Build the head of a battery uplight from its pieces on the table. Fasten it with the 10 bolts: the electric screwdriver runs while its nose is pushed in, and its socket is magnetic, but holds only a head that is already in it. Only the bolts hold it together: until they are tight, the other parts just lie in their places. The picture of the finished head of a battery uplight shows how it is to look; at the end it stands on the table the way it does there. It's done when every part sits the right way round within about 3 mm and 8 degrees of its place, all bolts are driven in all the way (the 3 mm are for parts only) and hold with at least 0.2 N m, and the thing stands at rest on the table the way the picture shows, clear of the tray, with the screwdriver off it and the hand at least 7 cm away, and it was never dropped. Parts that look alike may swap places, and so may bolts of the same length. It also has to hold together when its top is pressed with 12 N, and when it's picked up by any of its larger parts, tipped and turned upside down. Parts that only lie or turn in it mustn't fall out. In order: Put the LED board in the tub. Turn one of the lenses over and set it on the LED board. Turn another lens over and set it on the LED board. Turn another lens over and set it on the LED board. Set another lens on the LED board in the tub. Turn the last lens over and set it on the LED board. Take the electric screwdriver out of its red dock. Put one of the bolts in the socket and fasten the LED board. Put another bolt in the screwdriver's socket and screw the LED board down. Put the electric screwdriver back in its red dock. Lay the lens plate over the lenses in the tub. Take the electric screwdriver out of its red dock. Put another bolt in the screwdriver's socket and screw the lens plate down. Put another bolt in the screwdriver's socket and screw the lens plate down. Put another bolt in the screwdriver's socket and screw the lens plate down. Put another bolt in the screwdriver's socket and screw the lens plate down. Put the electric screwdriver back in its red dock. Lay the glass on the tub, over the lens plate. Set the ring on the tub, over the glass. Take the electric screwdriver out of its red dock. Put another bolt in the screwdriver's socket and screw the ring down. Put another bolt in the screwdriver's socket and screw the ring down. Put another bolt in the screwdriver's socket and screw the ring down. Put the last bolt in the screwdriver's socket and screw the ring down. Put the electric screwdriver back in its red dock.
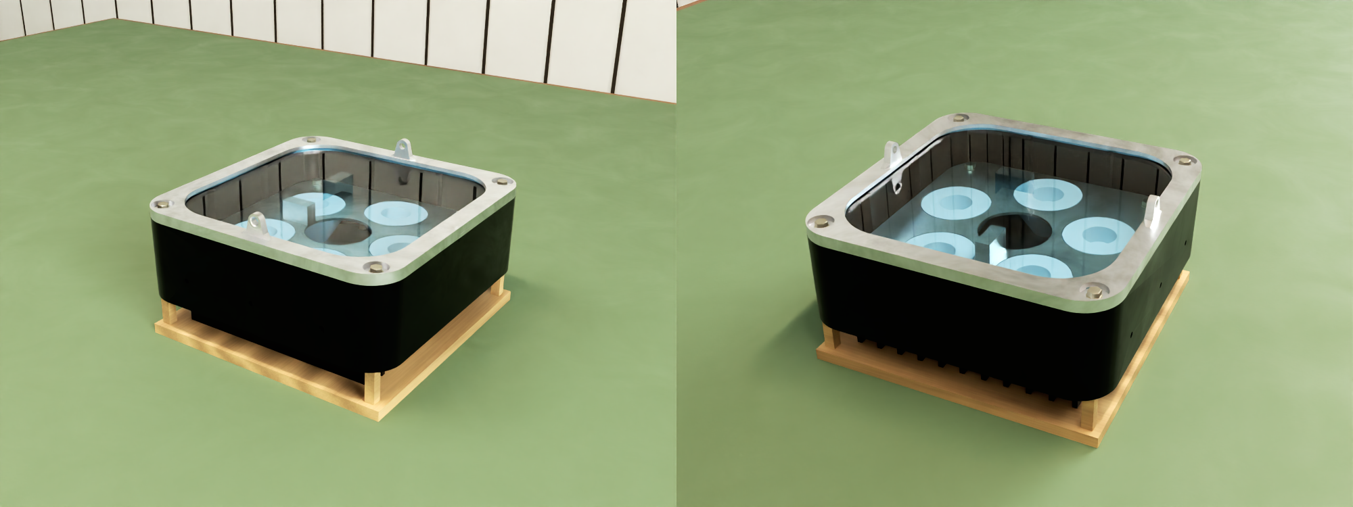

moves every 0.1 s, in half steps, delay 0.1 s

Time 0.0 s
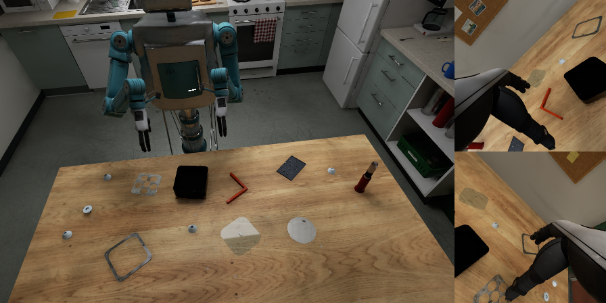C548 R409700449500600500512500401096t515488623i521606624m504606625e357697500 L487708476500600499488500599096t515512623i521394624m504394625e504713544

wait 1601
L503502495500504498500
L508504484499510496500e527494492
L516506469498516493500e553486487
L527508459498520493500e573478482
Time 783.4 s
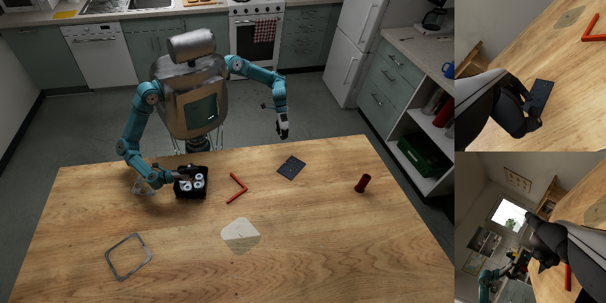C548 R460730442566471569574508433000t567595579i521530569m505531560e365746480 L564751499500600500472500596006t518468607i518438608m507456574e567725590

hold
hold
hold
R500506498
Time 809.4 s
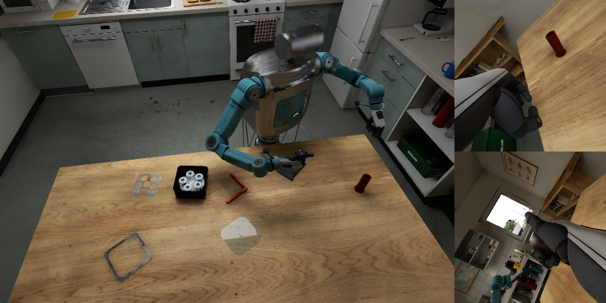C548 R583712444567469568573508432000t566595579i521530569m505531559e483740478 L688751500500600500472500596006t518468607i518438608m507456574e691725592

B522537500
B519532499
B516526499
B512520500
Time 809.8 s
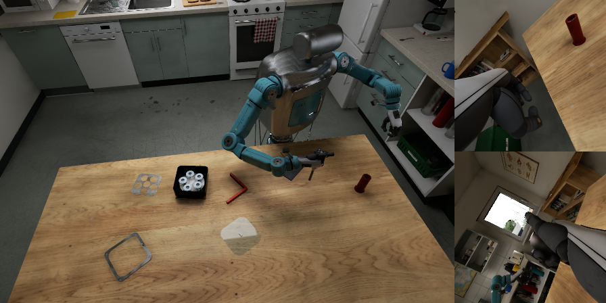C548 R603712444567469568573508432000t566595579i521530569m505531559e503740478 L708751500500600500473500596006t518468607i518438608m507456574e711725592

B508515500
B505509500
hold
hold
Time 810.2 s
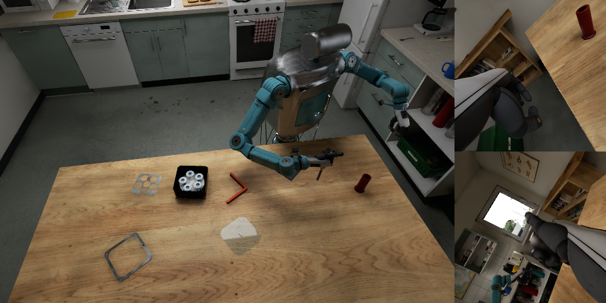C548 R611712444567469568573508432000t566595579i521530569m505531559e511740478 L716751500500600500473500596006t518468607i518438608m507456574e719725592

hold
hold
hold
hold
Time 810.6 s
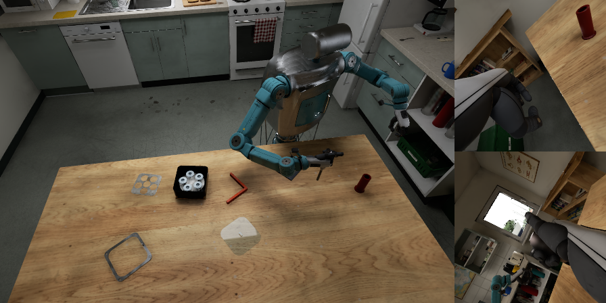C548 R610712444567469568573508432000t566595579i521530569m505531559e511740478 L715751500500600500473500596006t518468607i518438608m507456574e719725592

hold
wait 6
R502496500
R506490501
R518484503
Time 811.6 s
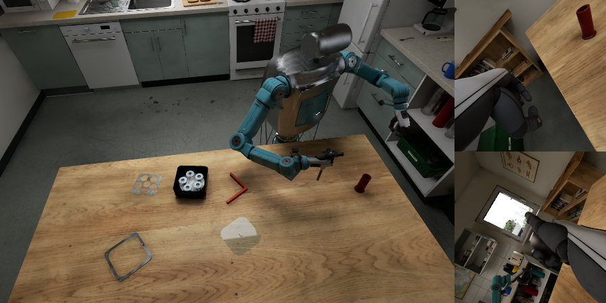C548 R610712444567469568573508432000t566595579i521530569m505531559e511740478 L715751500500600500473500596006t518468607i518438608m507456574e719725592

R539480502
R561480503
R578486503
R585490505
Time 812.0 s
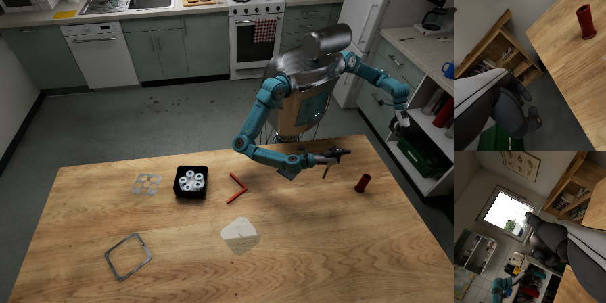C548 R619708444566469568573508432000t566595579i521530569m505531559e516740473 L715751500500600500473500596006t518468607i518438608m507456574e719725592

R587492506
R587492508498500500500
R589494508
R589496508e567494474
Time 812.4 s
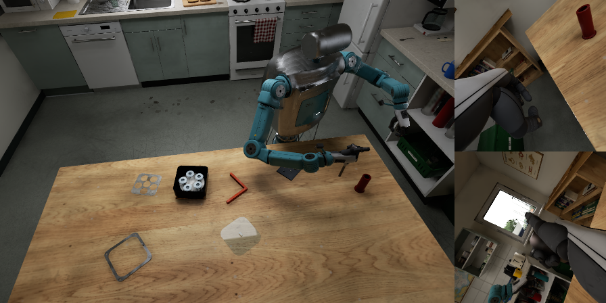C548 R637706445566469569574507433000t566595579i521530569m505531559e530741467 L715751500500600500473500596006t518468607i518438608m507456574e719725592

R589494508
R587494506
R586496503
R574498502
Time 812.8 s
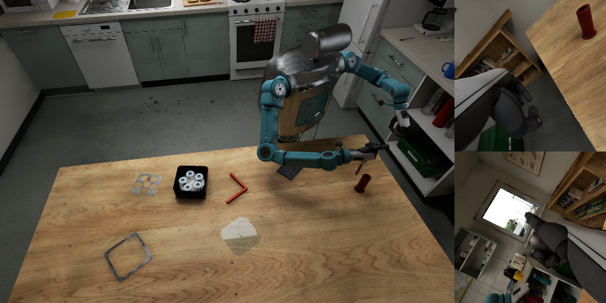C548 R656705447565469569574507433000t566595579i521530569m505531559e546740462 L715751500500600500473500596006t518468607i518438608m507456574e719724592

R551498501
R531500502
R514500502
hold
